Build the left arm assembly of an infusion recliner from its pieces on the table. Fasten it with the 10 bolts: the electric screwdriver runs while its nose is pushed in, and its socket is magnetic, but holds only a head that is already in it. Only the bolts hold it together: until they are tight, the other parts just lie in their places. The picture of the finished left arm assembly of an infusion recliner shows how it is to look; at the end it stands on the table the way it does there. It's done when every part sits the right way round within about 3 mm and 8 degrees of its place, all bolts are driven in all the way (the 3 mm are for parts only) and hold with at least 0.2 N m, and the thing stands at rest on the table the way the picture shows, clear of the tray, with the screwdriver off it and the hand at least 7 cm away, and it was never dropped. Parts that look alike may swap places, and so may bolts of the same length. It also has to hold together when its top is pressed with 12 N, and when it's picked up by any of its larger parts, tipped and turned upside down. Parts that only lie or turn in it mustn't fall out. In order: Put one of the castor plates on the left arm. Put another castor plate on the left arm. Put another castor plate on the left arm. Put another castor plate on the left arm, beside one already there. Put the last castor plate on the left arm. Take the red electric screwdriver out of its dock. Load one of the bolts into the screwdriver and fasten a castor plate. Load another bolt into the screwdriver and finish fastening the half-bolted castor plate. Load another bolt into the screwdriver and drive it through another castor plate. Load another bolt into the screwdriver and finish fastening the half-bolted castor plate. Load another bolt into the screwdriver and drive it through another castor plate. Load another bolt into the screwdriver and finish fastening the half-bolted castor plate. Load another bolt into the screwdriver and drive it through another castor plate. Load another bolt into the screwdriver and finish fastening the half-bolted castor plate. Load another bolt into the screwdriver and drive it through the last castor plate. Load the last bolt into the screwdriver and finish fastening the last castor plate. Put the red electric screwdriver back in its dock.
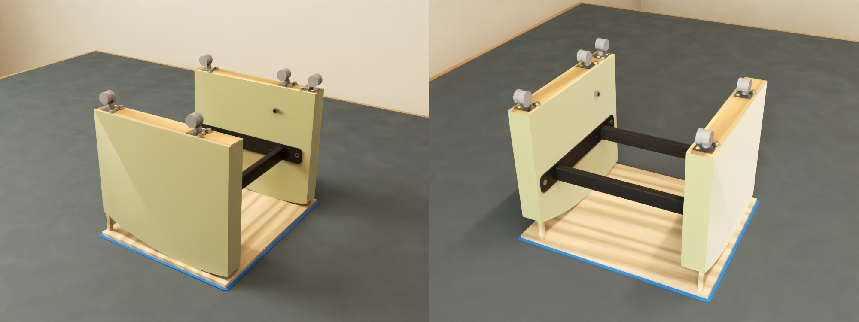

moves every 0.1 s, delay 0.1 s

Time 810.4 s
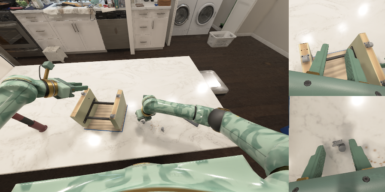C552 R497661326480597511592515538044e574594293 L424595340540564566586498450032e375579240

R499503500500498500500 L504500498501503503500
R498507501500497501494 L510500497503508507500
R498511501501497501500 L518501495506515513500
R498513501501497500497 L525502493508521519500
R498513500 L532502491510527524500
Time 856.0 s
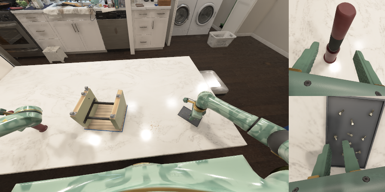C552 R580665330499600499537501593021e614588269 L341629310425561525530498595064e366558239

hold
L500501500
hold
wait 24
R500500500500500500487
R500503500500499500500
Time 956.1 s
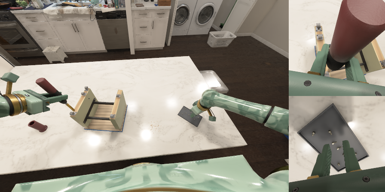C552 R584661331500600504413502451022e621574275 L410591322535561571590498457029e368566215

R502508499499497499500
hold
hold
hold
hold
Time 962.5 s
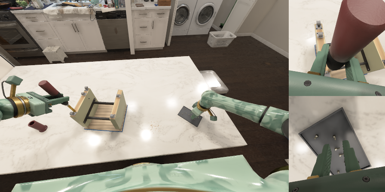C552 R586665331501600501417501444021e619575276 L410594322535561571590498457029e369567214

R501508500
R501510499500499500500 L500500499
R501509499
R500507500 L500500499
R500504500 L500501500
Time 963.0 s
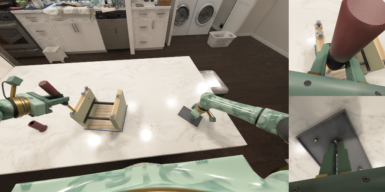C552 R586670331501600500418501443005e617578276 L410594322535561571590498457029e369567214

R500502499 L500501500
R500501499 L500500499
R500501500 L500500499
L500501500
L500501500
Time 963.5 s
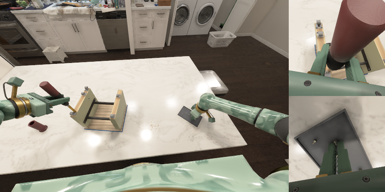C552 R586670331501600500418501443005e617578277 L410595322535561571590498457029e369568214

hold
hold
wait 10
L500500499
L500502499
L500503500
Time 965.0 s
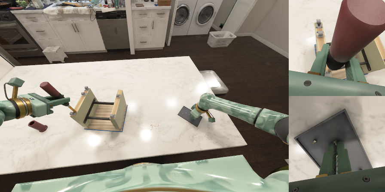C552 R586670331501600500418501443005e617578277 L410596322536561571590498456029e369568214

L500505500
hold
hold
hold
hold
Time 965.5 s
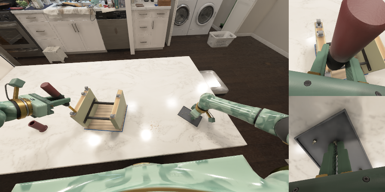C552 R586670331501600500418501443005e617578277 L410596322536561571590498457029e369569214

hold
L500504500e496491501
hold
L500504500
hold
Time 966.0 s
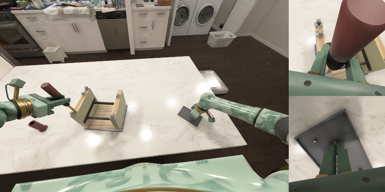C552 R586671331501600501418501443005e617578277 L410597322536561571590498457029e368566214

hold
L500504500
hold
hold
R500500500
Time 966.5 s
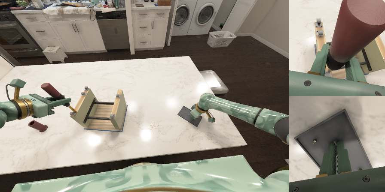C552 R586670331501600501418501443005e617578277 L410597322535561571590498457029e368566214

L500504500
hold
hold
hold
hold
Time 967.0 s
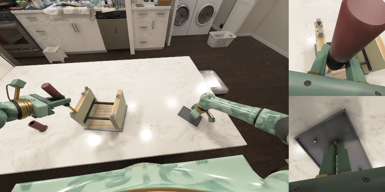C552 R586670331501600501418501443005e617578277 L410597322535561571590498457029e368566214

L500504500
hold
hold
hold
L500504500
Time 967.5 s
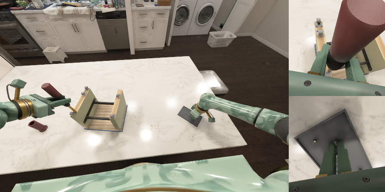C552 R586670331501600501418501443005e617578277 L410597322535561571590498457029e368567214

hold
hold
R500499500
hold
R500499500
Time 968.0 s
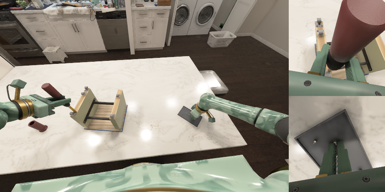C552 R586670331501600501418501443005e617578277 L410597322535561571590498457029e368567214

L500504499
hold
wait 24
R499500500
hold
hold
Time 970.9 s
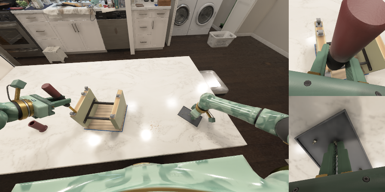C552 R586670331501600501418501443005e617578277 L410597322535561571590498457029e368567214

R500500500
hold
hold
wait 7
R500500500500500500495
hold
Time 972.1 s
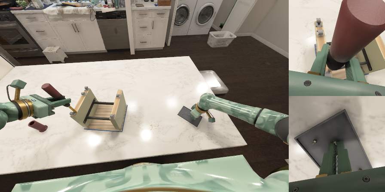C552 R586670331501600501418501443005e617578277 L410597322535561571590498457029e368567214

hold
hold
hold
hold
hold
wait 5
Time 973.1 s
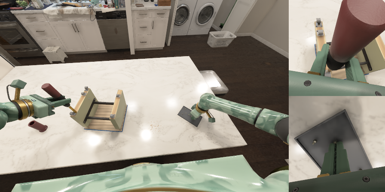C552 R586670331501600501418501443002e617578277 L410597322535561571590498457029e368567214

hold
hold
hold
hold
hold
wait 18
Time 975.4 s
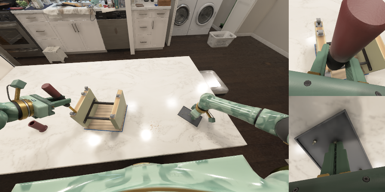C552 R586670331501600501418501443002e617578277 L410597322535561571590498457029e368567214

R500499500 L500503500
R500496500 L500501500
R498491501500501501500 L500497500
R494486502501505502500 L500491500
R487483503503512504500 L501485500
R478482504505522507500 L502474501
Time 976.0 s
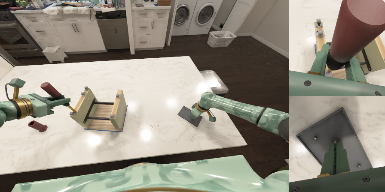C553 R585667331500600501416501445002e618577276 L410596322535561571590498457029e368565214

R471482505505530511500 L505471504
R464483506505536514500 L512470511501500499500
R463486507504537515500 L518472515501500497500e490466525
R471489506503529513500 L517479514e494478523
R477492504502523512500 L515484513501500498500
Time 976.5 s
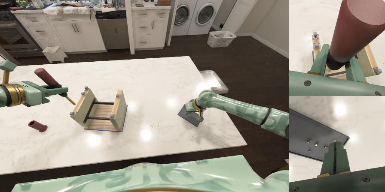C552 R568657334484598515401484499002e620576274 L415581326536560571590497457029e364552222

R480492503501520511500 L516486513501500497500
R479492504500520511500 L518486514500500497500
R472489506499526515500 L524482520501499497500
R464486507498533521500 L532477526501499496500
R461484508497536525500 L537475528501500495500
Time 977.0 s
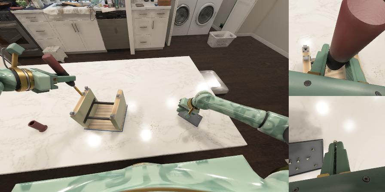C552 R555652337470592526417461541002e619579272 L425573335539558572590492457029e367563237

R460484508495536526500e487523488 L537474527501500495500
R459483507493534528500 L539477522502500495500
R459483507492533530500 L542482516502500495500e528510541
R460483506491531531500 L546489509501500495500
R462483507490529531500 L549494504501500495500
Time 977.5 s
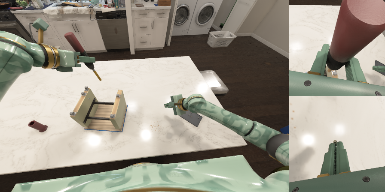C552 R532643342450575544487444582002e611592266 L446561349544554572589485457029e381571265

R465483506489525530500 L551497500501500494500
R469485505490520526500 L552498498501500494500
R477488504493514519500 L553499498501500495500
R486491502496509512500 L551500498501500495500e539513521
R493494500498504506500 L545505498500500495500
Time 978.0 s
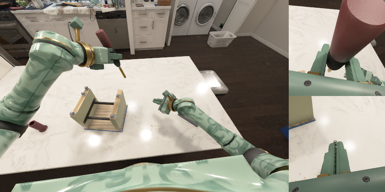C552 R514635345438555556547469583002e596605259 L475560350548548573587477457029e398577280

R497496499 L538514497500500495500
R498498499 L527526497501500495500
L518537496501501494500
R499499500 L511545496500501494500
L508549496500500495500
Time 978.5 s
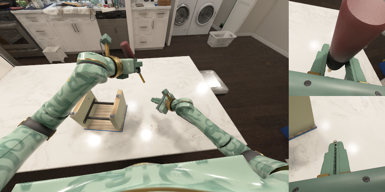C553 R512633345437553557551473582002e593607258 L493571349553543573585469457029e412588280

L507547496500500496500
L506542496500500497500
L505534497500500498500
L505526498
L504516499
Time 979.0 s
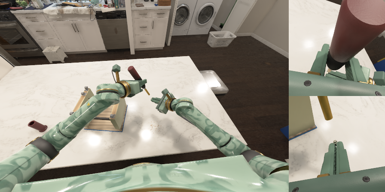C552 R512633345437553557551473582002e593607258 L498594347556539573582463457029e414600267

L503508499
L501503499
hold
hold
hold
hold
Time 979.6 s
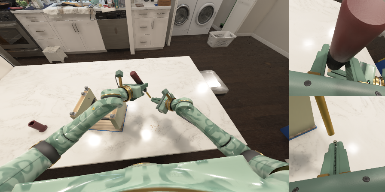C552 R512633345437553557551473582002e593607258 L499599347556539573582463457029e415601265

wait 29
Re502498501
Re510492508
Re516487514
Re516486515 L500499500
R499498499e510490510
R498496498
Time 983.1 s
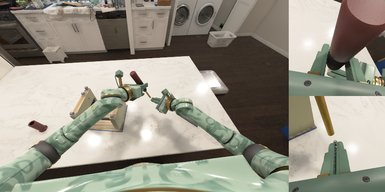C553 R512633346437553557551473581002e598602263 L499600347556539573582463457029e415601265

R497494498
R497494499
R497494500
R497494499
R498495499
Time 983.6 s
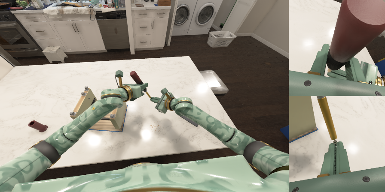C553 R511631345437553557551473582002e599602264 L499600347556539573582463457029e415601265

R499497499
R499498499501502500500
R499498499502504501500
R499498499503506501500
R500498499504507500500 L500500499501500499500
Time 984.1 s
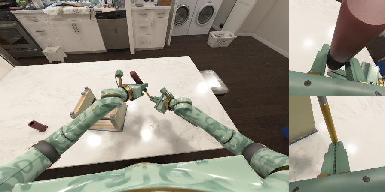C553 R510629345439552559554472580002e597603263 L499600347556540573582463457029e415601266

R500498500505509501500
R499498500505510501500
R499498500506512501500
R499499499506514501500
R499499499507515501500
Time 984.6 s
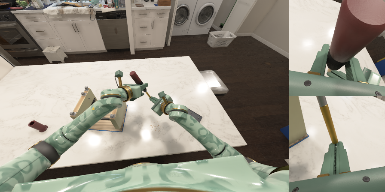C553 R510629345451546574567466566002e586611251 L499600347556539573582463456029e415601265

R500498500507515501500
R500499500507515501500 L501499500
R500499499507514500500e459503474
R500499499506513500500e466500480
R500499499505511501500e475499488
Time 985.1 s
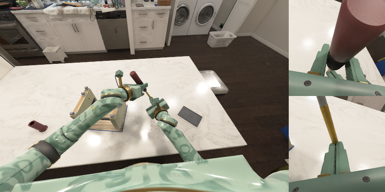C552 R510629345474535590583461539001e563616234 L499600347556540572582463456029e415601266

R500500499504506500500
hold
R499500499500500500500
R499499499
hold
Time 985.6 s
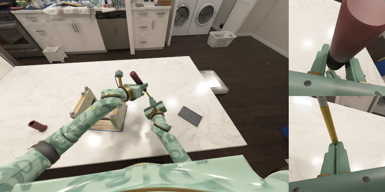C552 R510629345484530594587459528002e556616231 L499600347557539573582463456029e415601265

hold
hold
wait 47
R500500499500500501514
R500500499500500501510
hold
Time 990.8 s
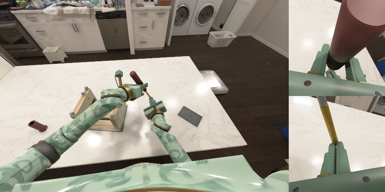C552 R510629345484530594587459528007e556616231 L499600347557539573582463456029e415601265

hold
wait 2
L499498499
R501500498 L498495499
R502500495 L495491499
R504501491499499501500 L491486499500500501500
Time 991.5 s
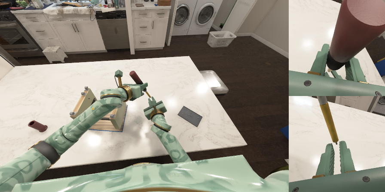C552 R510629345483530594587460528012e556616230 L499599347557539573582462456029e415601265

R509503489496498504503 L484484501500499502500
R514507489492496509500 L474483503500499503500
R518510491487494515505 L466484505500499505500
R522513494481493520500 L458486506500498506500e467478502
R525514497476493522500 L454487507499497506500
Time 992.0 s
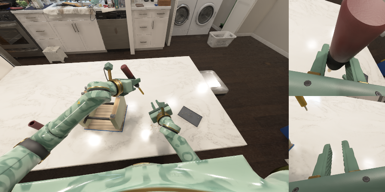C552 R516632340473539588590476537020e569615229 L487591348554542574584467458029e406596267

R527514497473495523500 L452488508499498507500
R530515497470499523500e560477532 L451488508499498508500
R532515498468503522500 L450488508499498507500
R534516498466507519505 L451490508499498507500
R537516498465512516500 L451494508499497507500
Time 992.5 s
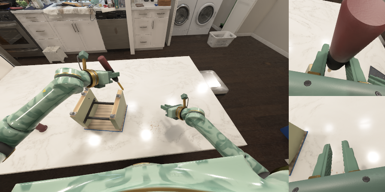C553 R531641338448560560585536538020e600606244 L461585353545549575589477462029e388582265

R539516499464517511500 L449497508499497507500
R539516500465521505497 L450500507499498507500
R539516500468524499500 L450501507499498508500
R539516499471526494500 L449502508499498508500
R538515499474526489500 L453503507498498507500
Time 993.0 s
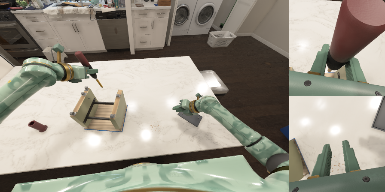C553 R552650337452582532579556475022e610596255 L434584357534557575593489466029e376571257

R538514499477525486500 L458505506498498506500
R537514499480524483500 L467508505499498504500
R533514499483522482500 L479510503500499503500
R527514499488518484500 L489510501
R520514499492513487500 L496507500
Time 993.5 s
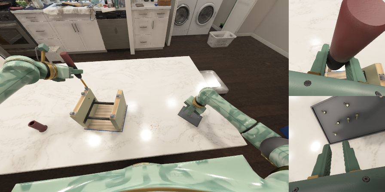C552 R572658336486599509563516424022e609593266 L414588360526561574595498468029e372566253

R511513498495508491500 L499504499
R505510499
R501506500
hold
R500500500500500500500
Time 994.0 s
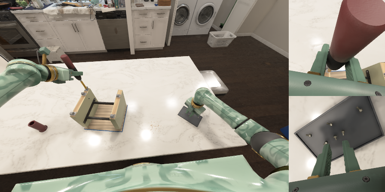C553 R578665336500600501553501416022e605595270 L412591360526561574595498469029e372567253

hold
hold
hold
R500500499
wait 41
R500500500500500500487 L500499499
R500503499 L500501499
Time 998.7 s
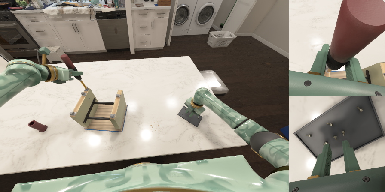C553 R578665336500600501553501415017e605595270 L412591361526561574595498468029e372567253

R500506499501499500500 L500502499
R500509499 L499504499
R500510499500499500500 L499505500
R500508499500499500500 L500505500
R500505500 L500504499
